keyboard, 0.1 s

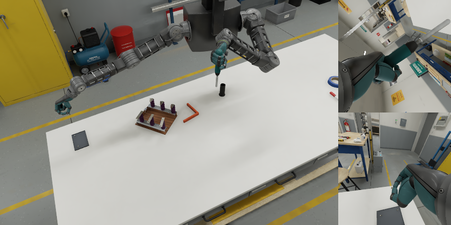R -727 1065 1068, -11 91 -40, -99 -7 11, 0, tips 18 39 106, 19 51 108, 6 44 66, -10 41 59. L 213 751 1028, 37 3 -93, 93 -2 37, 0, tips 36 -63 103, 20 -36 70, 6 -35 69, -9 -32 63. Base. Camera 1340, -6 71 70, 100 8 0

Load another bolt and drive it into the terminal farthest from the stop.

R> d2 f1
